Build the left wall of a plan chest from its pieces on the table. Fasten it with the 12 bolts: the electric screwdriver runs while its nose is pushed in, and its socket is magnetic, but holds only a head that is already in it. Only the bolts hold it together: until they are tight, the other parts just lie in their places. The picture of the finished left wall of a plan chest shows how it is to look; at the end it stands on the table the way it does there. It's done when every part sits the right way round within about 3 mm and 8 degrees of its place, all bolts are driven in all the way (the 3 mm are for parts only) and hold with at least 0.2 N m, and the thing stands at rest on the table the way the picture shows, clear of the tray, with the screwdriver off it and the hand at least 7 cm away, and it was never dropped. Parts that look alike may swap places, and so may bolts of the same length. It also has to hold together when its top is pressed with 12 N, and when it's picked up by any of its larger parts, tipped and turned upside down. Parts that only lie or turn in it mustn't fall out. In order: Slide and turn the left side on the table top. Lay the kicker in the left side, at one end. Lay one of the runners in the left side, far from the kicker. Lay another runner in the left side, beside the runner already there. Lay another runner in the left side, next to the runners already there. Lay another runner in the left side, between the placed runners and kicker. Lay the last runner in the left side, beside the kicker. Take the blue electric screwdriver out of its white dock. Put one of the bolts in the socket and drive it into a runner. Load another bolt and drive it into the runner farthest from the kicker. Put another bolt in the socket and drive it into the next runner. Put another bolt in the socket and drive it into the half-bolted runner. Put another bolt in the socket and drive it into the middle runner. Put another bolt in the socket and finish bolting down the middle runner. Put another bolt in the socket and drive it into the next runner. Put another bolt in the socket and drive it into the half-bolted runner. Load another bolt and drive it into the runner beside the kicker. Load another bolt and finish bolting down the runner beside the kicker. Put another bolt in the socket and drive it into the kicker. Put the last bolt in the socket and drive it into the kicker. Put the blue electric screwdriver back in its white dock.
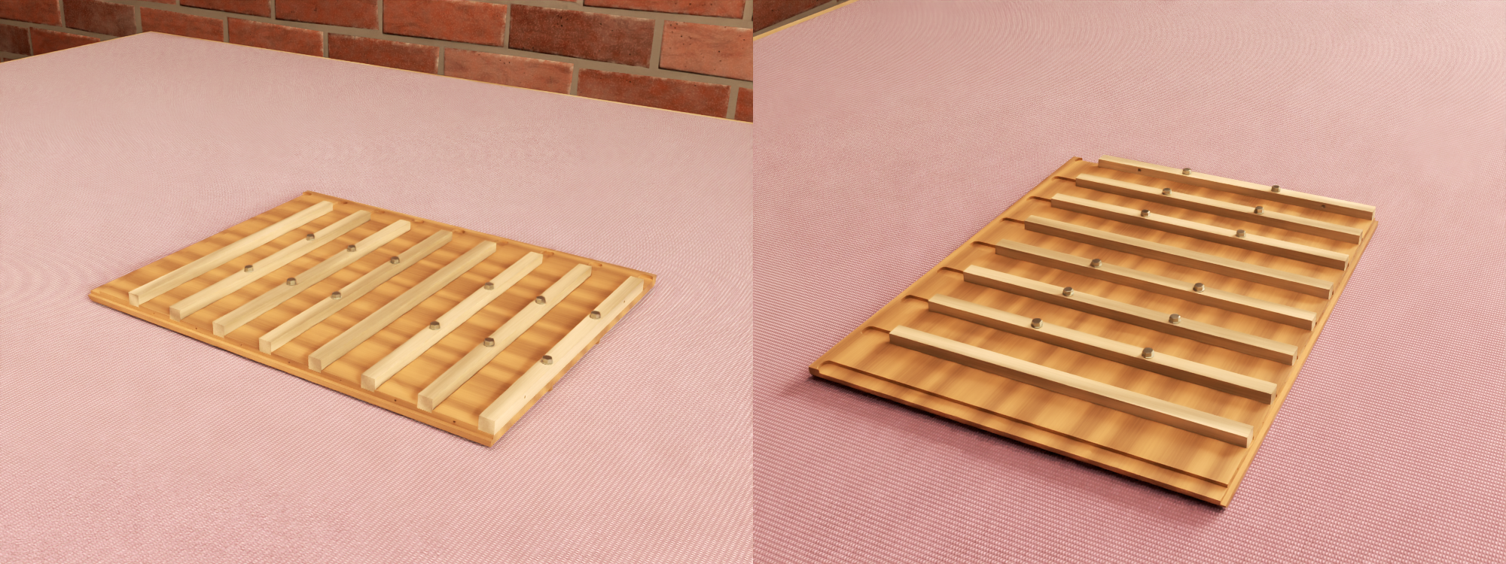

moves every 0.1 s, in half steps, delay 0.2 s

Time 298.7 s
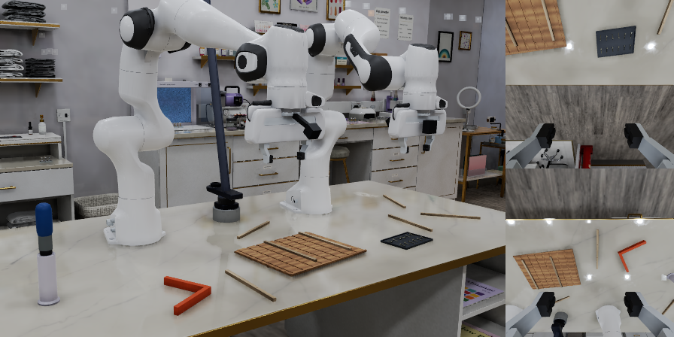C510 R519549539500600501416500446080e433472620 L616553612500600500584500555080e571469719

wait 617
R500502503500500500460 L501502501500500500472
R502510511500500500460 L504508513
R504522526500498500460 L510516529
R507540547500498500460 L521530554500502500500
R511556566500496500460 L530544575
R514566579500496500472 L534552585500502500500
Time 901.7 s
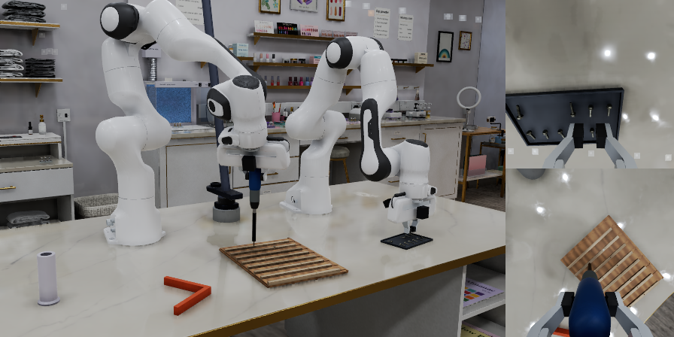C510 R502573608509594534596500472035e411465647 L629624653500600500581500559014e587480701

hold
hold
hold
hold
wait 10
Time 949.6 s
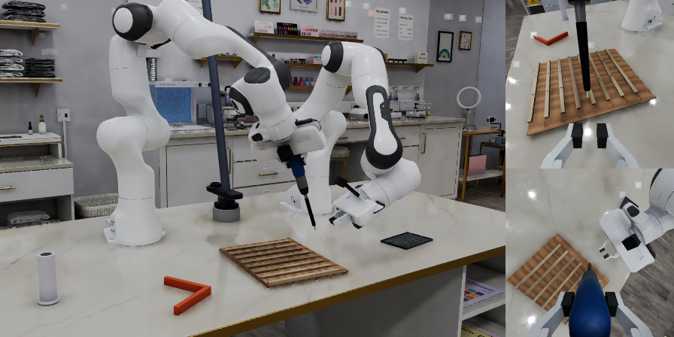C510 R531562602540584538589474463034e421465639 L558604609414548480480505598016e584486691

R482510510502558520500 L538514530448546460500
R484510509502556517500 L539514532450548462500
R482510510505556514500 L541514533453552462500
R481510509506558513500 L539510532455554462500
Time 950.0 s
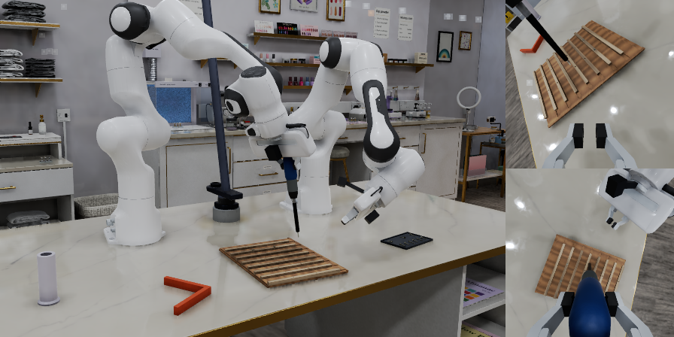C510 R527565604537591522568490428035e417465644 L568606615424563484517544588014e582482696

R484514509507550510500 L539510529457556464500
R488518508505538506500 L542512529460560464500
R493522504503522503500 L541514531461564465500
R496526501501510501500 L541514531464566465500
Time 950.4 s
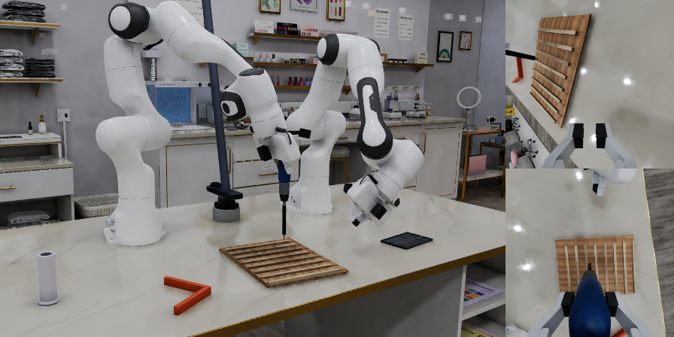C510 R523568606534594511534499406034e415465648 L576609621437577486560559554014e581479700

R499522501 L541514531465566467500
R499514501 L539514529468568467500
L541512531472570469500
R500500500 L541510531473574470500
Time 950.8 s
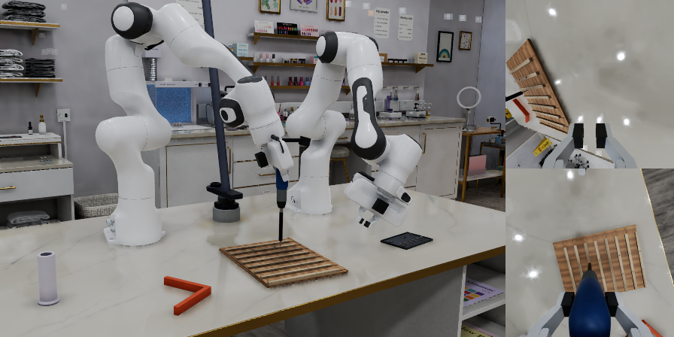C510 R522573607533594509524501403034e417465647 L585611628452587490587549501014e580477702

R500498500501502501500 L544510531477576472500
L542510532480576472500
R500498500500500500500 L541510531483576475500
L541508531484576476500
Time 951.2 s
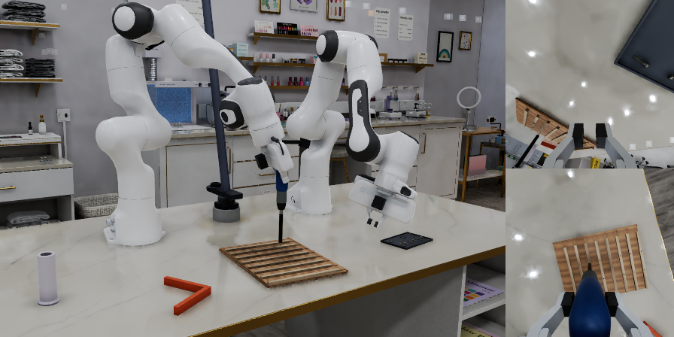C510 R522574607533594509524501403034e417465646 L593613633465593493584527453014e580476705

L542506529486576478500
L541504531490578480500
L542506532493578480500
L541508531494580481500
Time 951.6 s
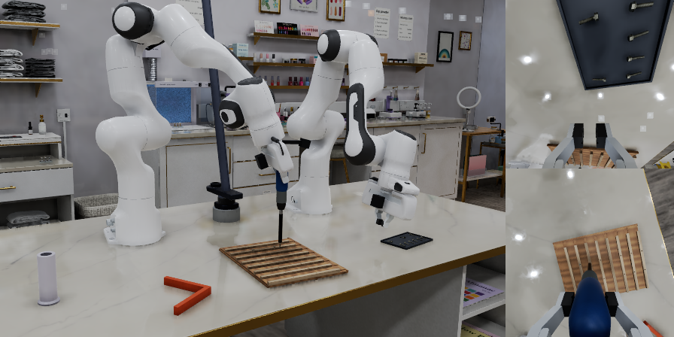C510 R522574607533594509524501403034e417465646 L603615640481598496541504409014e581475707

L544512531494580484500
L544514531498582486500
L543518534499578487500
L541518531499574490500
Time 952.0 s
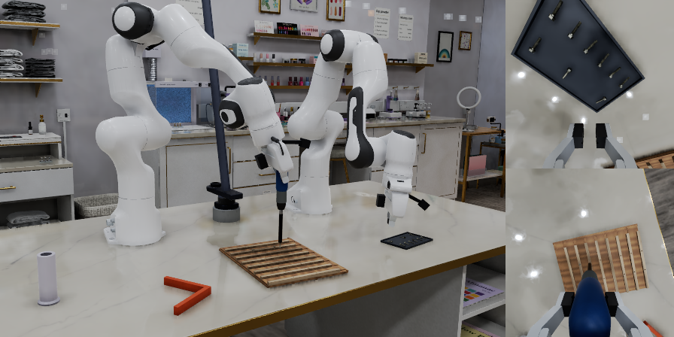C510 R522574607533594509524501403034e417465646 L611617646493600498482497402014e584475709

L531524526500556494500
L522526515500538497500
L511522509500518497500
L505514503
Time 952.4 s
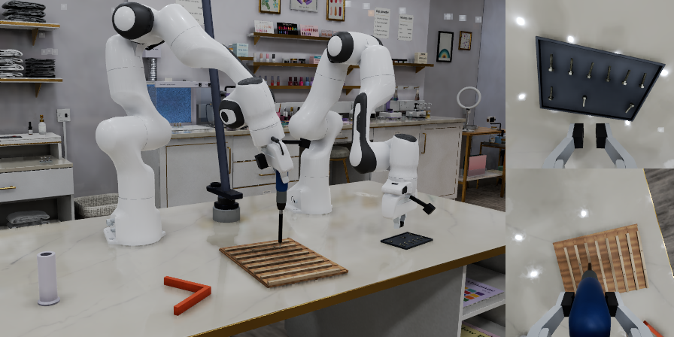C510 R522573607533594509524501403034e417465646 L619621652500600500434499424014e589477709

hold
hold
L500500500
hold
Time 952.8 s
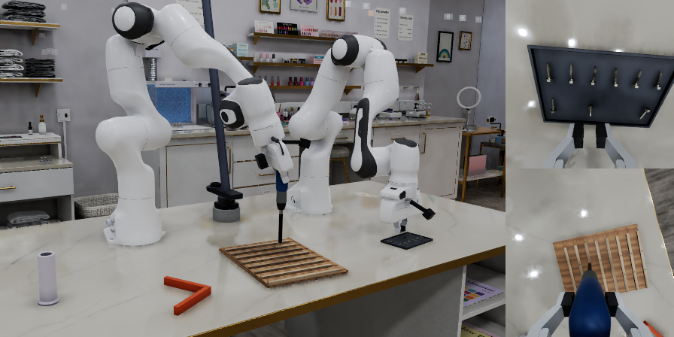C510 R522574607533594509524501403034e417465646 L621624654501600500428500430014e592479707

hold
hold
hold
hold
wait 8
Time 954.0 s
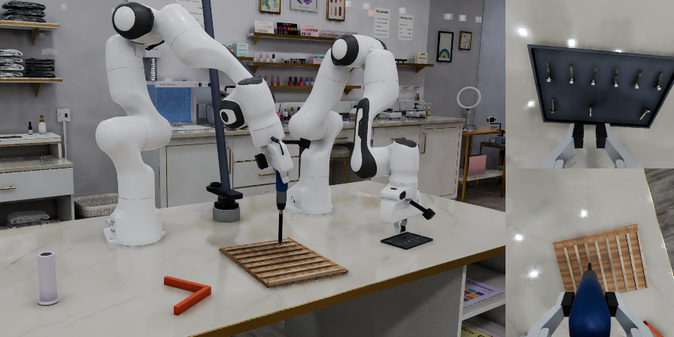C510 R522574607533594509524501403034e417465646 L621624654501600500429500430014e592479707

hold
hold
hold
hold
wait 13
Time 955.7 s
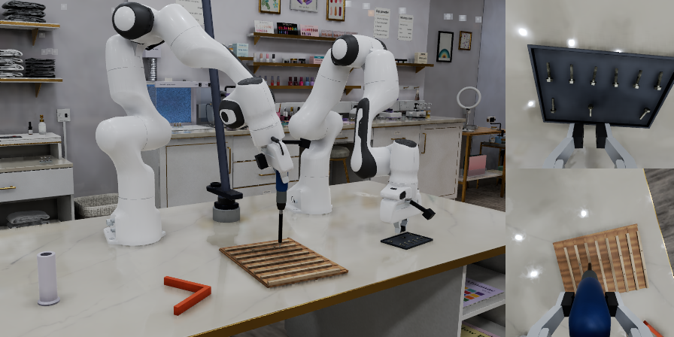C510 R522574607533594509524501403034e417465646 L621624654501600500429500430014e592479707

hold
hold
hold
hold
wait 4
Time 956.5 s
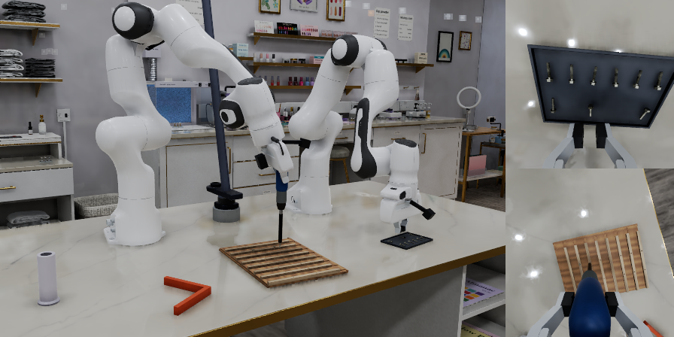C510 R522574607533594509524501403034e417465646 L621624654501600500429500430014e592479707

hold
hold
hold
hold
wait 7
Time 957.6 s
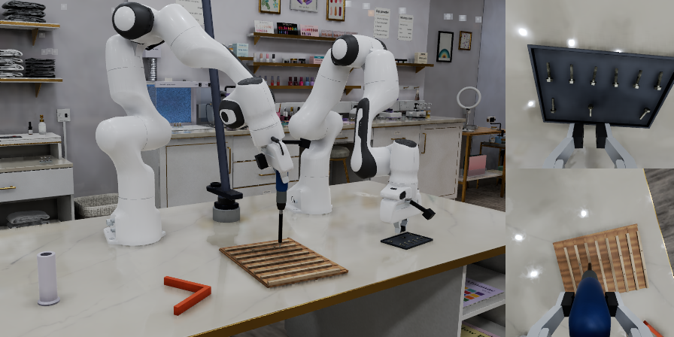C510 R522574607533594509524501403034e417465646 L621624654501600500429500430014e592479707

hold
hold
hold
hold
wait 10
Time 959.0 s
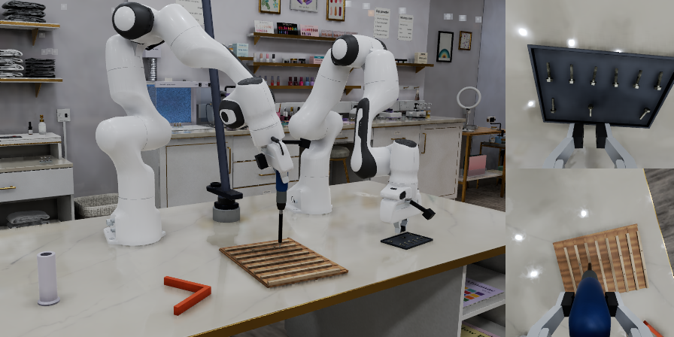C510 R522574607533594509524501403034e417465646 L621624654501600500429500430014e592479707

hold
hold
hold
hold
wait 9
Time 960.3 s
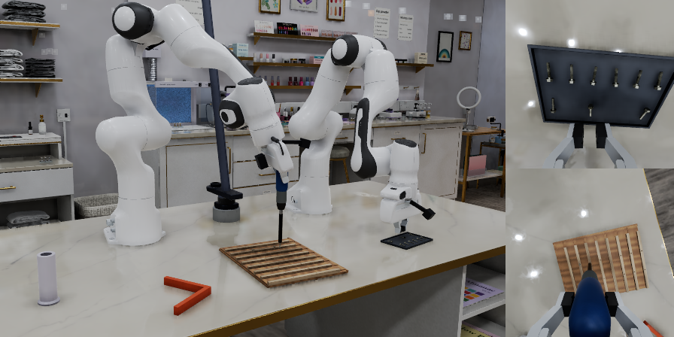C510 R522574607533594509524501403034e417465646 L621624654501600500429500430014e592479707

hold
hold
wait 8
L500500500500500500496
R501500499 L501502499500502500500e497502494
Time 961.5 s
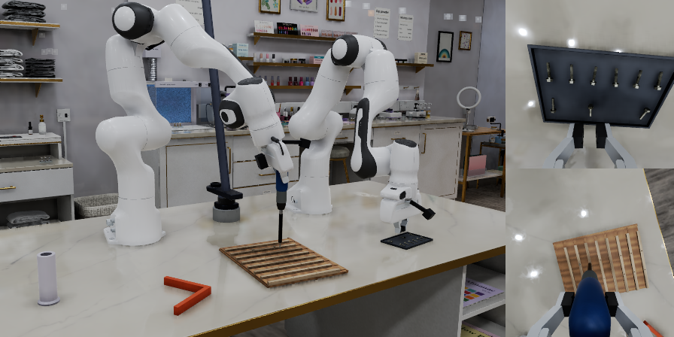C510 R522574607533594509524501403034e417465646 L621624654501600500429500430014e592479707

R501502499 L503506497
R501506499 L503510497500504500500
R501508499 L503510497
L501510499
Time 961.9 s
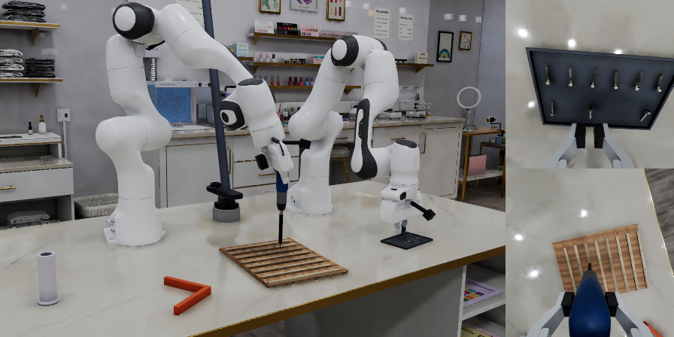C510 R522574607533594509524501403034e418465646 L621625653501600500428500431009e592480706

R501502501 L499508499
R501500501 L497508500
L499506499
L500506500
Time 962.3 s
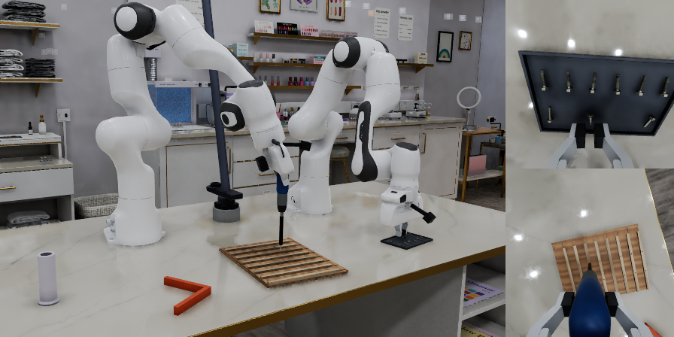C510 R522575607533594509524501403034e419465645 L621627653501600500427500431009e593481705

L500506500
hold
L500502500
hold
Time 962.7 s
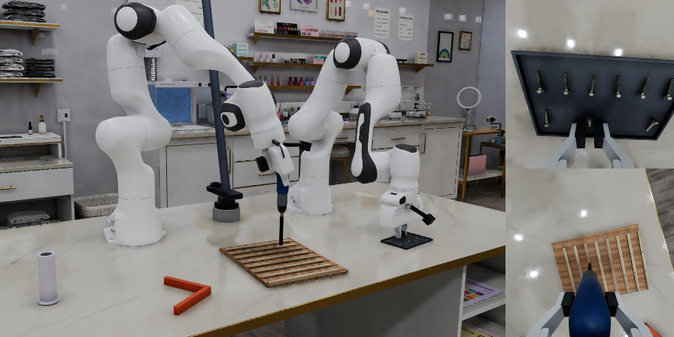C510 R523575607533594509524501403034e419465645 L621628653501600500427500431009e593482703

L500502500
hold
L501502499
hold
hold
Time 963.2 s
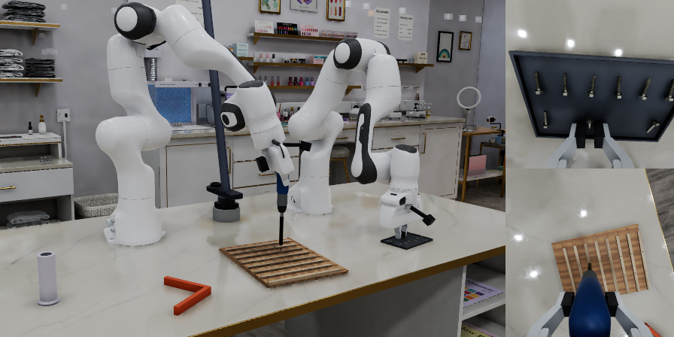C510 R522575607533594509524501403034e419465645 L621629653501600500427500431009e594482703

hold
hold
hold
hold
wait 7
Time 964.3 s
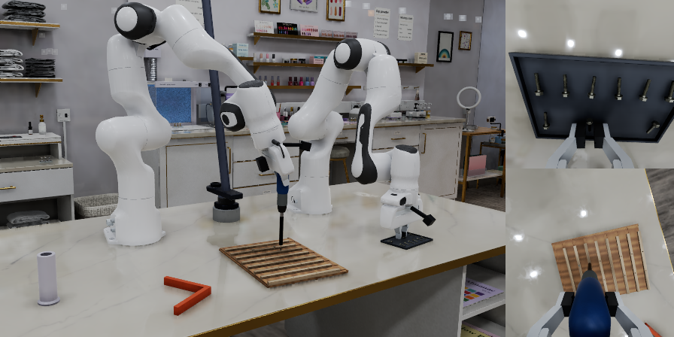C510 R522575607533594509524501403034e419465645 L621629653501600500427500431009e594482703

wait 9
R500500500
hold
R500500500
R500500500
hold
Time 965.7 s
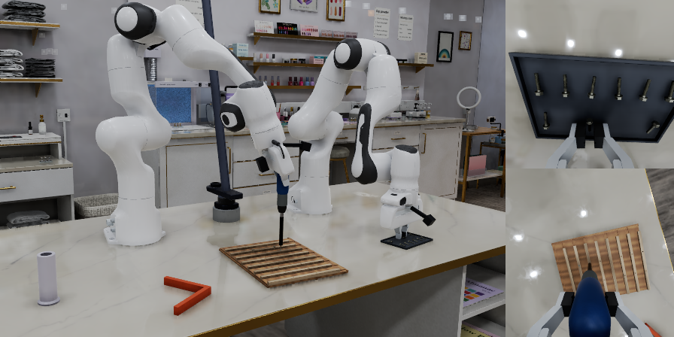C510 R522576607533594509524501403034e419465645 L621629653501600500427500431009e594482703

hold
hold
R499500499
hold
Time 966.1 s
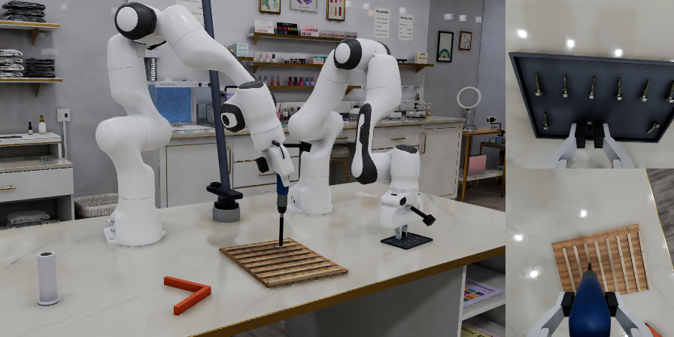C510 R523576607533594509524501403034e420465645 L621629653501600500427500431009e594482703

hold
hold
hold
hold
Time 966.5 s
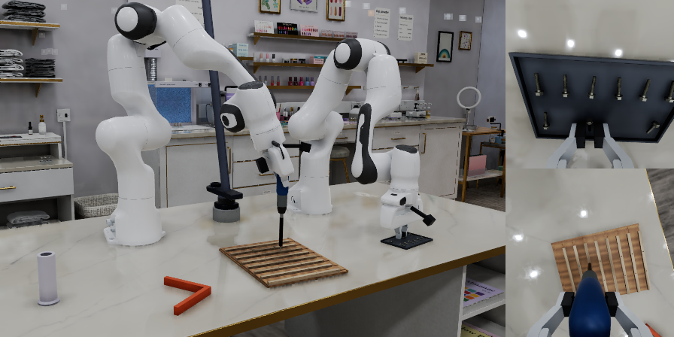C510 R522576607533594509524501403034e420465645 L621629653501600500427500431009e594482703

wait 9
R500500500
hold
R500502500
R500502500
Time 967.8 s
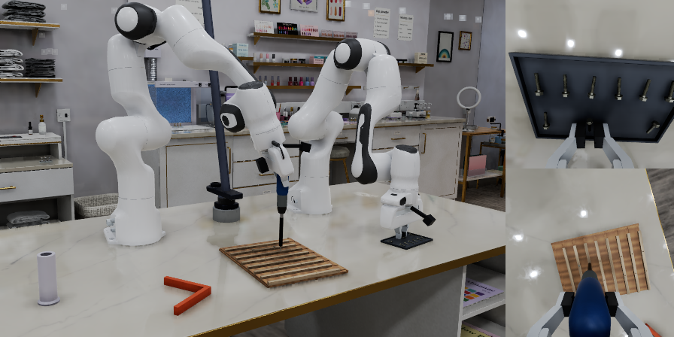C510 R522576607533594509524501403034e420465645 L621629653501600500427500431009e594482703

hold
hold
hold
hold
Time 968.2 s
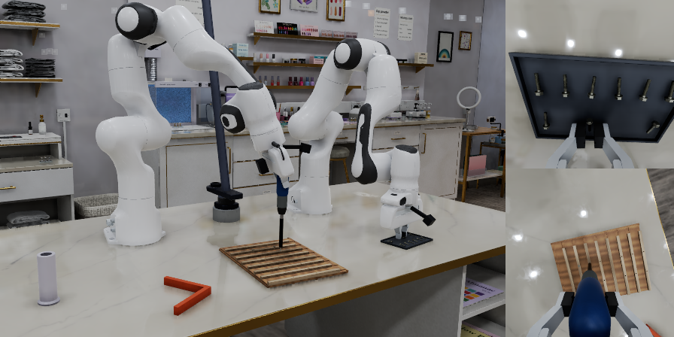C510 R522577607533594509524501403034e420465644 L621629653501600500427500431009e594482703

hold
hold
hold
hold
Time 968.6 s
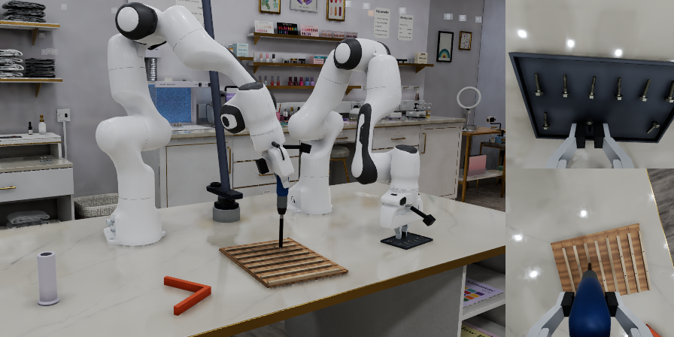C510 R522577607533594509524501403034e420465644 L621629653501600500427500431009e594482703

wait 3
L500500500500500500497
R500500500
R500504500
R500508500 L500500500500500500497
R500510500
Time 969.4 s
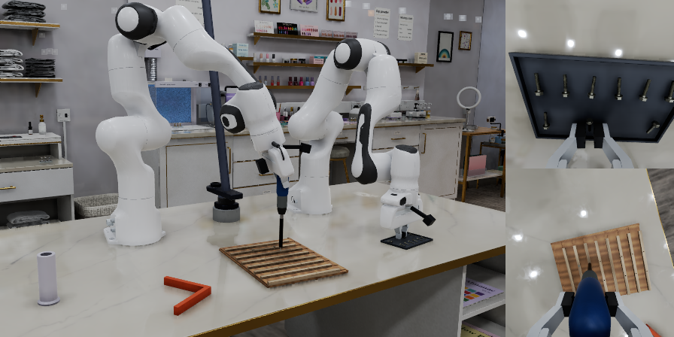C510 R522577607533594509524501403034e420465644 L621629653501600500427500431003e594482703

R500510500
R500510500
R500512500
L500500500500500500505
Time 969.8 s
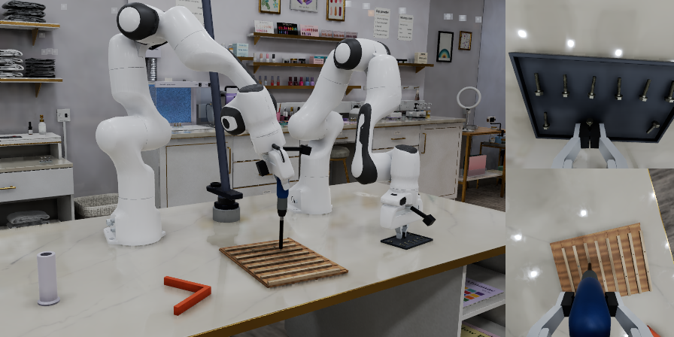C510 R523578607533594509524501403034e421465643 L621629653501600500427500431002e594482703

R499508501
R499508501
hold
hold
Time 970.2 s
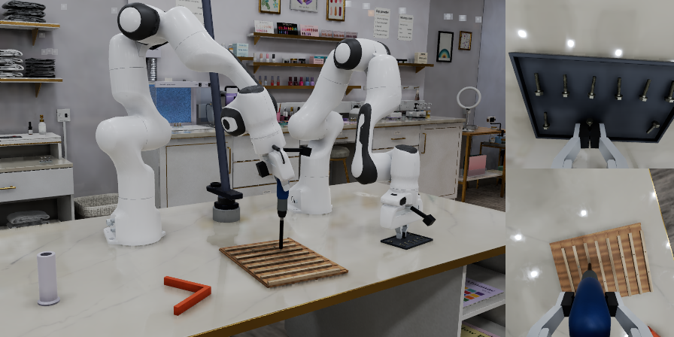C510 R523579607533594509524501403034e422465643 L621629653501600500427500431002e594482703

hold
R500510500
hold
hold
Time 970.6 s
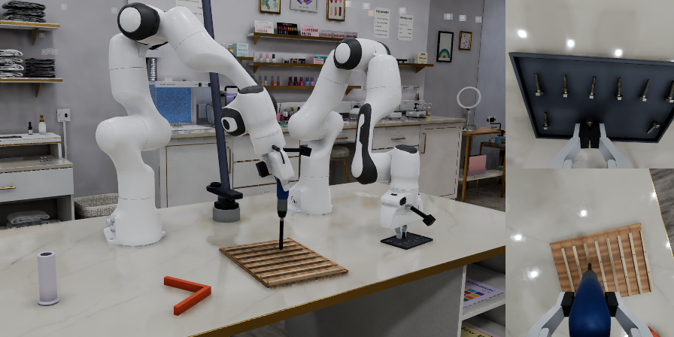C510 R523579607533594509524501403034e422465643 L621629653501600500427500431002e594482703

hold
R499508501
hold
hold
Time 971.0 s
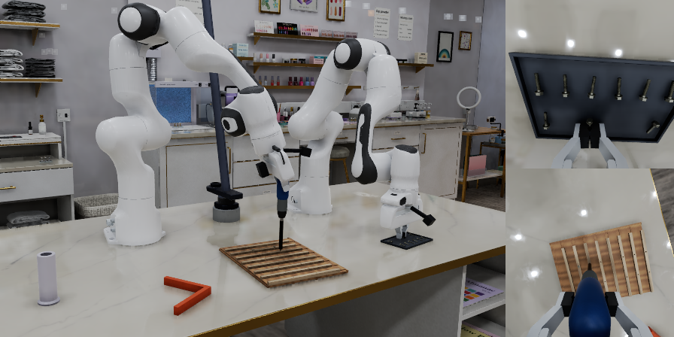C510 R523579607532594509524502403034e422465643 L621629653501600500427500431002e594482703

R499504501
hold
R499504501
hold
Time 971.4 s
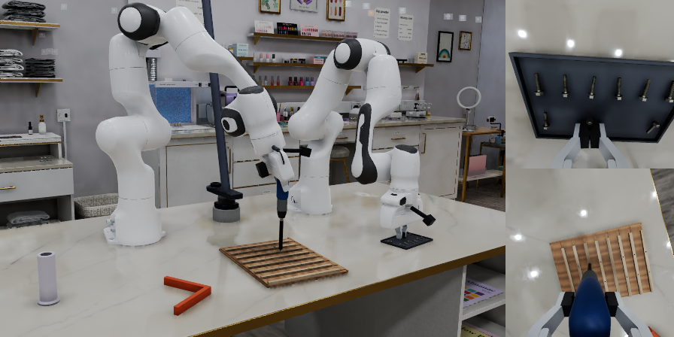C510 R522579607533594509524501403034e422465643 L621629653501600500427500431002e594482703

hold
hold
hold
hold
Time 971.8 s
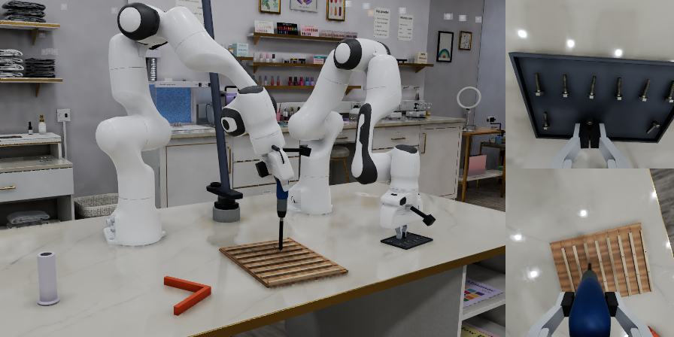C510 R522579607533594509524501403034e422465643 L621629653501600500427500431002e594482703

hold
R499504499
hold
hold
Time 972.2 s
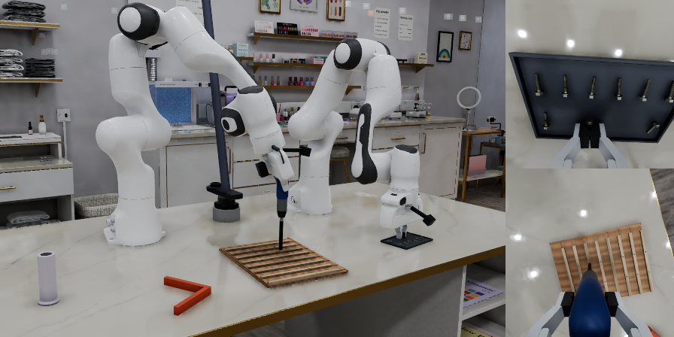C510 R522579607533594509524501403034e422465643 L621629653501600500427500431002e594482703

hold
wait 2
L500498500
L499490501
L496480498500496503500
